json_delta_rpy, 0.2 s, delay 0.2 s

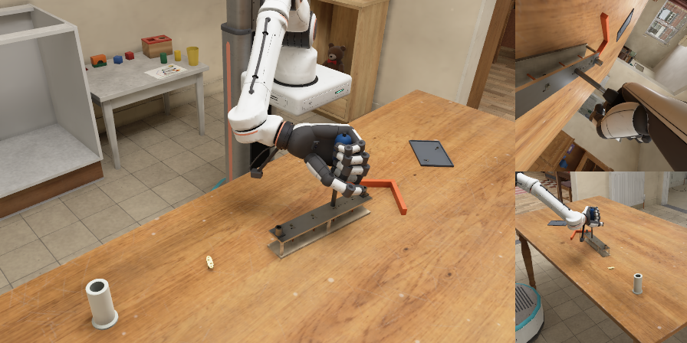R 691 -462 160, 97 -17 -17, 15 98 -15, 0, tips 49 92 145, 29 60 90, 8 56 92, -14 51 85, -31 49 81. Base. Camera 1114 -1167 717, -61 57 -55, 68 73 1

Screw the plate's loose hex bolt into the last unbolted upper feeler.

{"arm": {"position": {"x": 3.3, "y": 9.5, "z": 0.2}, "rotation": {"roll": 0.1, "pitch": 0.1, "yaw": 5.6}, "ring": {"ring_x": 0.4, "ring_y": -0.3, "ring_z": -1.3}}}
